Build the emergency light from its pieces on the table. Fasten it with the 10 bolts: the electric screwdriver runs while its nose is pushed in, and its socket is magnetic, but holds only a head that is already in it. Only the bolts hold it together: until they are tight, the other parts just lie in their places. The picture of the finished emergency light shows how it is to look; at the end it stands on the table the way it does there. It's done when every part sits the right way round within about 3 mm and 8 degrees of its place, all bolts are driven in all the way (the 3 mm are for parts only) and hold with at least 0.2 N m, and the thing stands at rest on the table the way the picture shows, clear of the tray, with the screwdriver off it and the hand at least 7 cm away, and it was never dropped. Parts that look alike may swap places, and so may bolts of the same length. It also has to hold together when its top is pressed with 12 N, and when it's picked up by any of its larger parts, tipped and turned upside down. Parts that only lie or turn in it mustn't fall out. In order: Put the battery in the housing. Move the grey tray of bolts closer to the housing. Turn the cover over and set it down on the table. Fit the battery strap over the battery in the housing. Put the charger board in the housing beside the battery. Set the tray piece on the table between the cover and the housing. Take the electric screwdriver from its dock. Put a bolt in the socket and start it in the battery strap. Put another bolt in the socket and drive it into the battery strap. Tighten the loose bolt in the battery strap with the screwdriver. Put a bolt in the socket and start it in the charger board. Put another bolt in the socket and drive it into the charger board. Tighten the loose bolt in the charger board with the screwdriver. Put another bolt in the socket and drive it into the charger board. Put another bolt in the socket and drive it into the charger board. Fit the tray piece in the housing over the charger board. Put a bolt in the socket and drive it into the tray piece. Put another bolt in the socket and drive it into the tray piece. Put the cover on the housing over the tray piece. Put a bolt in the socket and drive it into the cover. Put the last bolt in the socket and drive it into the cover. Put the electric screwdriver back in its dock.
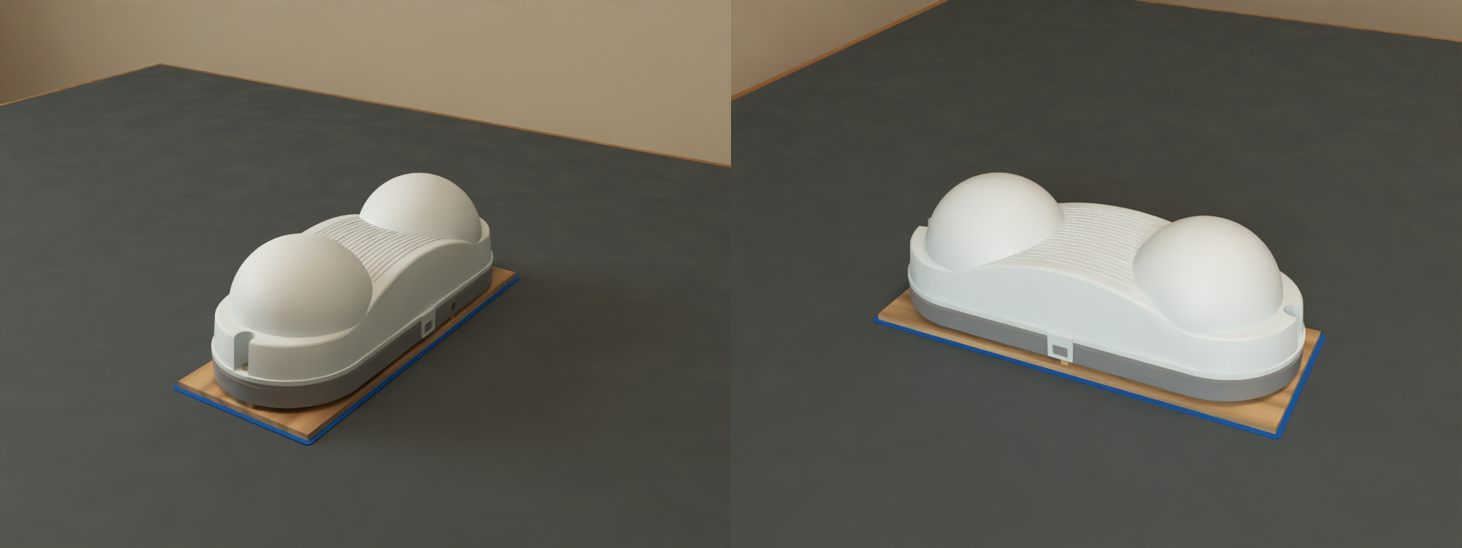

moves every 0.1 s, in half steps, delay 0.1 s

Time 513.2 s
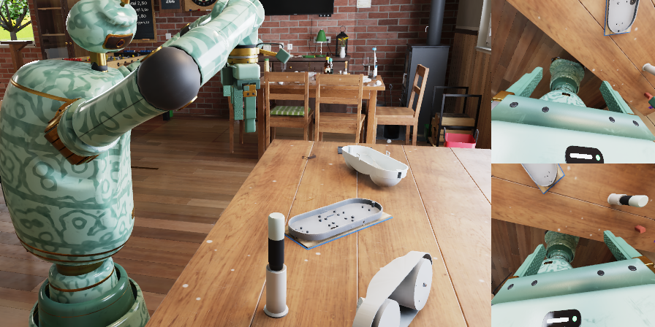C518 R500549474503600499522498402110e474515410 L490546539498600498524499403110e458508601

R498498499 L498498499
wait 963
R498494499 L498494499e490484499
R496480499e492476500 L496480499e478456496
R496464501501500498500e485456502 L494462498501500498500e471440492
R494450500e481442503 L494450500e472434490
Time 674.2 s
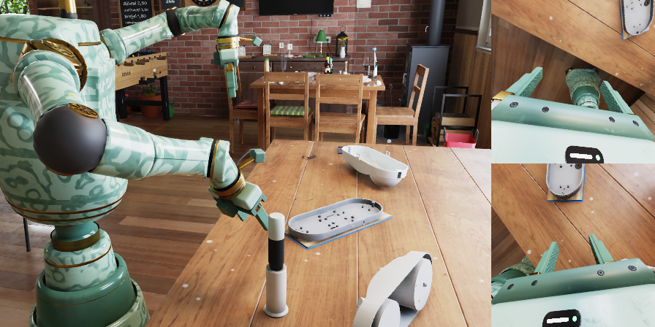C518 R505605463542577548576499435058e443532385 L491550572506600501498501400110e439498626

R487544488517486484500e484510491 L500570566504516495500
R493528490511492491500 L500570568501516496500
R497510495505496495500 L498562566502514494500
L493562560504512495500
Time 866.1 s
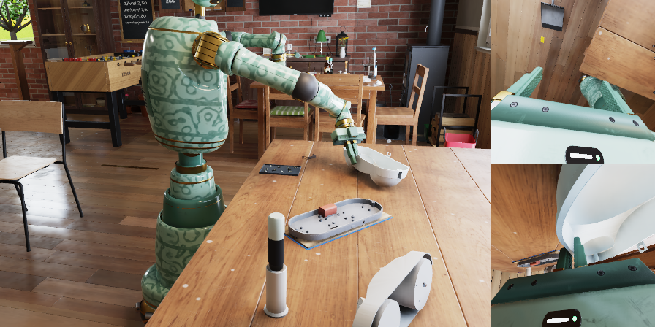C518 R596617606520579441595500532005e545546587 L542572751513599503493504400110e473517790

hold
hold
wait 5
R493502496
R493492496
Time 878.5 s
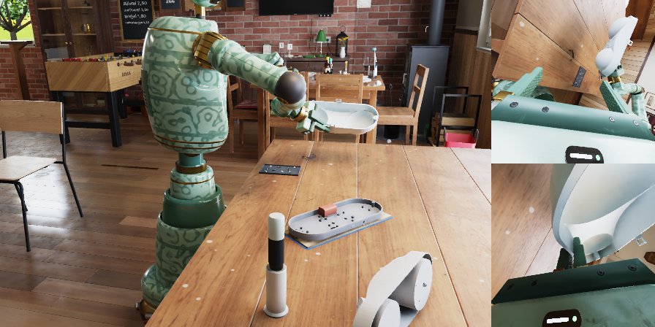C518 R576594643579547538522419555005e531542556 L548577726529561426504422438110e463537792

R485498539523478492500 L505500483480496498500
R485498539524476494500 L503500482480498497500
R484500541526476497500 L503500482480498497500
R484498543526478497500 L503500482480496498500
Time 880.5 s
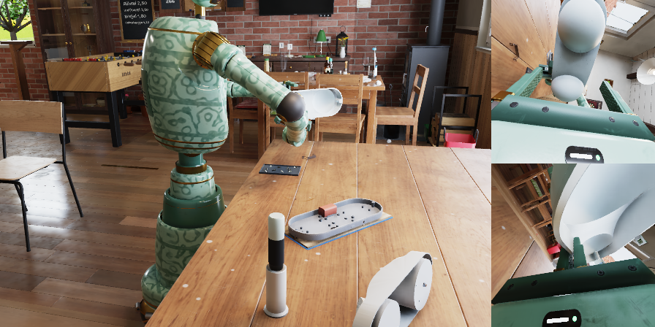C518 R558590687524486596509402483005e533559573 L552578710541500409501400501110e457571775

hold
hold
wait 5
R500498500502498499500
hold
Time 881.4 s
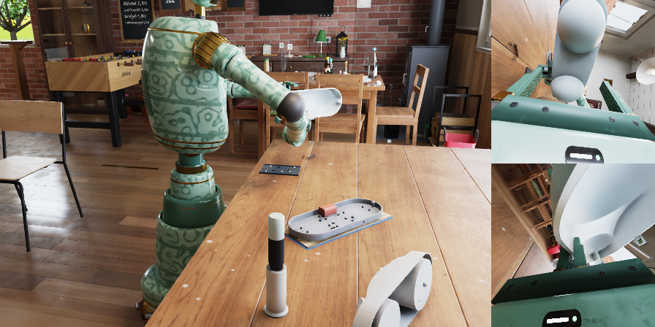C518 R558590687524486596509402483005e534559574 L552578710541499409501400501110e457571775

R498498499500500500500
R498498499
hold
hold
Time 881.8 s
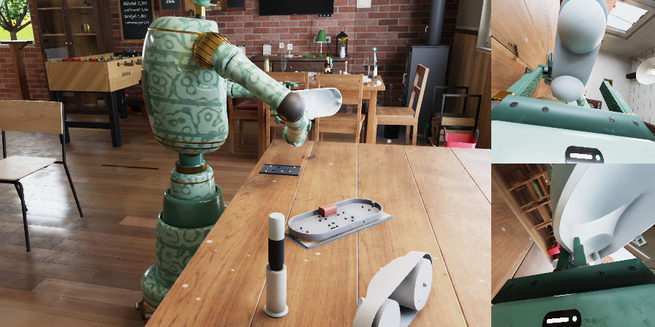C518 R558590687523486596509402483005e534559574 L552578710541499409501400501110e457571775

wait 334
L501498498
L503498490e503510490
L507498481
L514500466498500499500e514520473
L519500455
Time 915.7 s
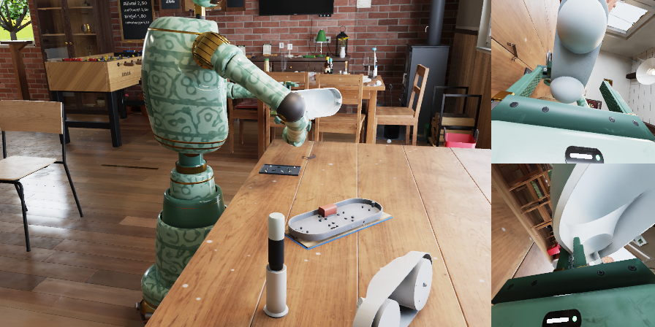C518 R558590687523486596509402483005e534559574 L554578708541499409501400501110e459574771

L522500450
L524496451
L520498458
L516500465
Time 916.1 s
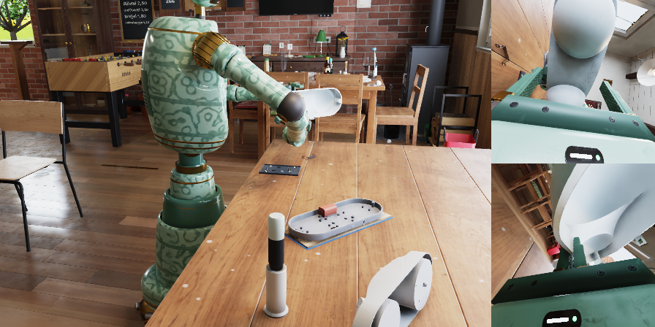C518 R558590687523486596509402483005e534559574 L559577697541498409501400502110e465576766

L512500472
L509500482
L505500489498500499500
hold
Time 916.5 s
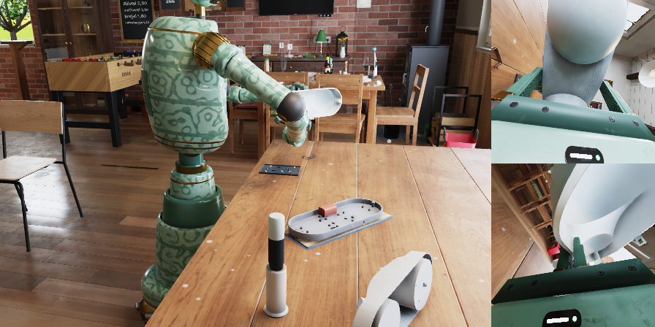C518 R558590687523486596509402483005e534559574 L561578692541498409501400502110e468577763

L499498498
hold
hold
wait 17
L500500500500500500460
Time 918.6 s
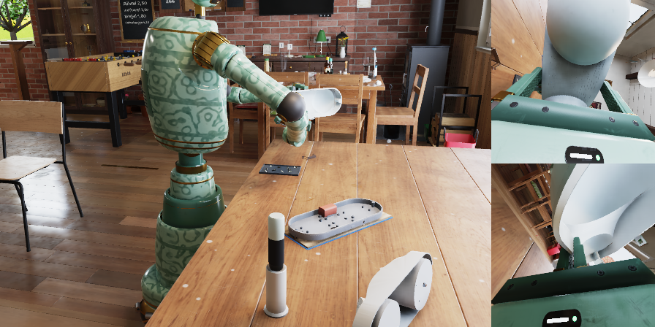C518 R558590687523486596509402483005e534559574 L561578691541497409501400503110e468577762

L500500500500500500460
L498498499500500500460
L498498499500500500490
L498498499500500500490
L498498499500500500490
R500500500
hold
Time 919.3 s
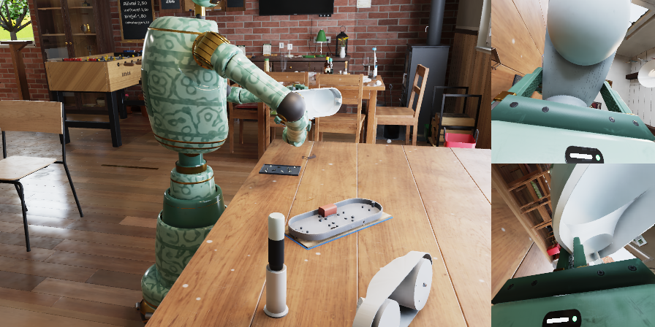C518 R558590687523485596509402483005e534559574 L561578691541498409501400503107e468577762

hold
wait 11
R500500500500500500526
hold
hold
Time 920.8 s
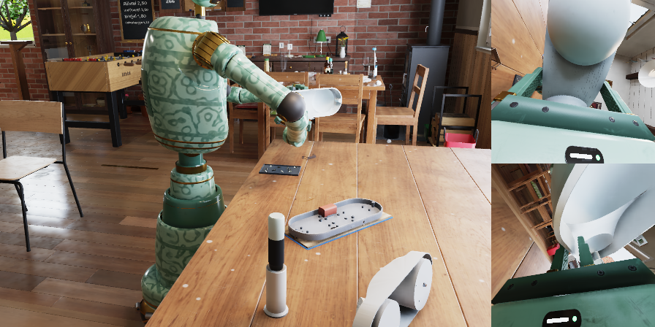C518 R558591687523485596509402483030e534559574 L561578691541498409501400503107e468577762

R498498499
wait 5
R497500495
R494500486
R491500473
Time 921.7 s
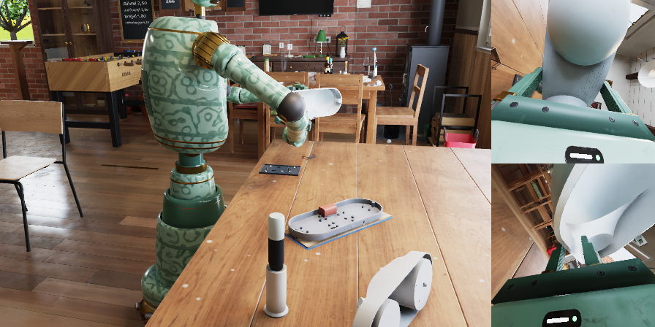C518 R558591687523485596509402483031e534559574 L561578691541498409501400503107e468577763

R488502461
R484504448
R480506438
R481506441
